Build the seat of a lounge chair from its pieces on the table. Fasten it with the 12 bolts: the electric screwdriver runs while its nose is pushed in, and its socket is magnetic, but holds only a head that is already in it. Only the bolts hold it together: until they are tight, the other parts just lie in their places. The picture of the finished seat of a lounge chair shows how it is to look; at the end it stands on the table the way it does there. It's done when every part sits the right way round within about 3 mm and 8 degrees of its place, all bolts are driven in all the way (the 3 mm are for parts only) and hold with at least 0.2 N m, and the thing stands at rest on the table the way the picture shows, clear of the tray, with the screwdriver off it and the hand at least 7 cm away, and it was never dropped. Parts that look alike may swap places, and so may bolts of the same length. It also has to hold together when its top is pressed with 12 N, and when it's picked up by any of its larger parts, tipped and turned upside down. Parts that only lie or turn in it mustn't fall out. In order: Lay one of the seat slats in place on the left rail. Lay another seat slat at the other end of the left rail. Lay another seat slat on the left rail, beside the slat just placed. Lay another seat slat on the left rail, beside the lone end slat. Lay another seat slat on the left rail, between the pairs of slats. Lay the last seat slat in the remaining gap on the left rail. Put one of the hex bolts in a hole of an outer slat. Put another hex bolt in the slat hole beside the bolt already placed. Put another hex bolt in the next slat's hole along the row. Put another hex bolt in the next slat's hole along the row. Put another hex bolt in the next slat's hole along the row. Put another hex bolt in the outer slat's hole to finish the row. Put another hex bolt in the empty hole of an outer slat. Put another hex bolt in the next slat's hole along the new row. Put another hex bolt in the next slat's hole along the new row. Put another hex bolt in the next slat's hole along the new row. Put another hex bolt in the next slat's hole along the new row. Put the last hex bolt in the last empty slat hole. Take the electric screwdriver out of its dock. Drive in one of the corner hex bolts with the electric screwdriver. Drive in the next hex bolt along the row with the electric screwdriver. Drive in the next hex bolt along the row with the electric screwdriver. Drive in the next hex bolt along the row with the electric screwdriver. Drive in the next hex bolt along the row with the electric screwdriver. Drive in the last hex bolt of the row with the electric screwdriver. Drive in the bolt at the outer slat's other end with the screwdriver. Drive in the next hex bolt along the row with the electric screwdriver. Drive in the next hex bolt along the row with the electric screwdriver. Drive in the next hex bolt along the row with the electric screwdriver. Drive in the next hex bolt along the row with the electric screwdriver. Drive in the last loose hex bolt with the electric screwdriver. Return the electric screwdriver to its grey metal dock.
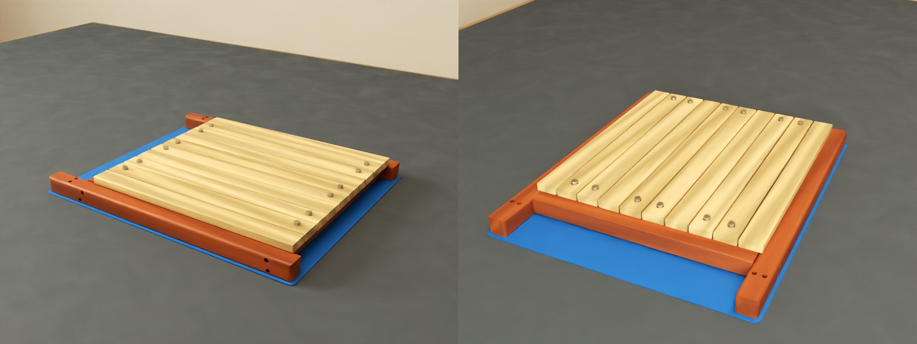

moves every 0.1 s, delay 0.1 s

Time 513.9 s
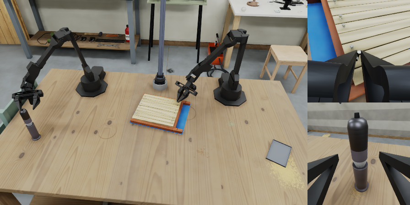C541 R335709471530529409405498468060 L530737527445568451429494570006

hold
hold
hold
hold
hold
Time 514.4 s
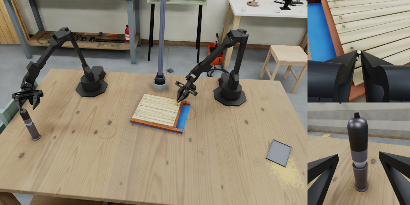C541 R335709471530529409405498468060 L530737527445568451429494570006

hold
hold
hold
hold
hold
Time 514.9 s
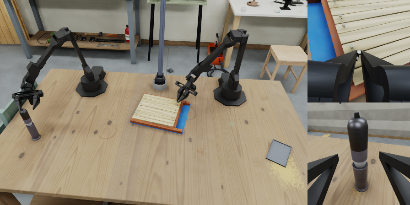C541 R335709471530529409405498468060 L530737527445568451429494570006

hold
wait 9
L498495499500500501500
L500491498
L505487497
L509485497
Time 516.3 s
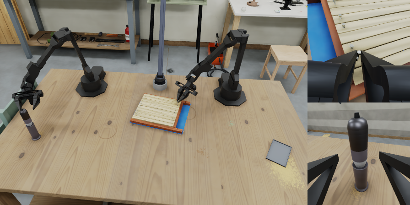C541 R335709471530529409405498468060 L530736527445568451430494571006

L510486496
L508489497
L501492499500500502500
L494495502
L492497503
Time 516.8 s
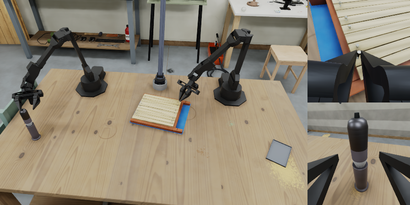C541 R335709471530529409405498468060 L533734527445568451429494571006

L491497503
L491496503
hold
hold
hold
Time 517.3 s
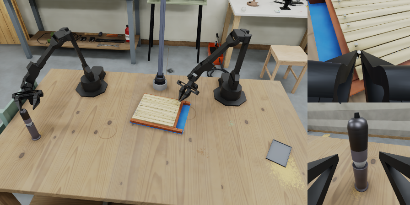C541 R335709471530529409405498468060 L532735527446568451429494570006

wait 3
L491495502
L490496502
L489497502
L490497502
L491497502
L492497502
